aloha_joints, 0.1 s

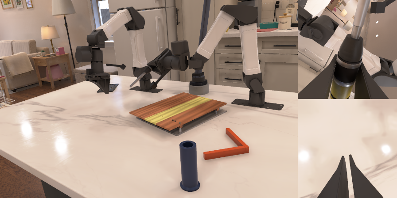R joints -6 2 113 56 87 8, 335 -313 72, 17 4 -98, 23 97 7, 8. L joints 61 7 139 -54 42 -63, 191 -146 168, -33 -94 -3, 45 -18 88, 32. Camera 1110 585 411, -73 -60 -32, -61 79 -10
[1.068, 0.118, 2.432, -0.936, 0.733, -1.101, 0.42, -0.103, 0.037, 1.970, 0.969, 1.518, 0.143, 0.10]

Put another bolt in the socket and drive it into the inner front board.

[1.134, 0.193, 2.399, -0.974, 0.751, -1.180, 0.35, -0.245, 0.024, 1.990, 0.990, 1.526, 0.000, 0.10]
